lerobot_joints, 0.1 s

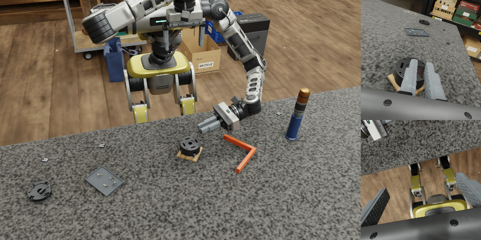R joints 107 7 -68 106 -67 107 -74, 278 29 350, 0 1 -100, 0 -100 -1, 110. L joints 19 36 -33 95 113 -54 104, 438 59 97, 16 -97 -21, -99 -17 3, 13. Torso joints 379. Base. Camera 1242 -236 842, -74 20 -64, 25 97 1
{"right_j1.pos": 106.5, "right_j2.pos": 6.9, "right_j3.pos": -68.0, "right_j4.pos": 105.6, "right_j5.pos": -66.7, "right_j6.pos": 107.4, "right_j7.pos": -74.5, "right_grip.pos": 100, "left_j1.pos": 19.3, "left_j2.pos": 36.1, "left_j3.pos": -32.6, "left_j4.pos": 94.8, "left_j5.pos": 113.4, "left_j6.pos": -53.7, "left_j7.pos": 103.9, "left_grip.pos": 12, "t1.pos": 378.5, "forward.pos": 0.0, "left.pos": 0.0, "turn_left.pos": 0.0}

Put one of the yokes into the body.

{"right_j1.pos": 106.5, "right_j2.pos": 7.0, "right_j3.pos": -67.9, "right_j4.pos": 105.7, "right_j5.pos": -66.7, "right_j6.pos": 107.4, "right_j7.pos": -74.5, "right_grip.pos": 100, "left_j1.pos": 19.3, "left_j2.pos": 34.7, "left_j3.pos": -33.1, "left_j4.pos": 92.6, "left_j5.pos": 113.3, "left_j6.pos": -53.7, "left_j7.pos": 103.2, "left_grip.pos": 0, "t1.pos": 378.5, "forward.pos": 0.0, "left.pos": 0.0, "turn_left.pos": 0.0}
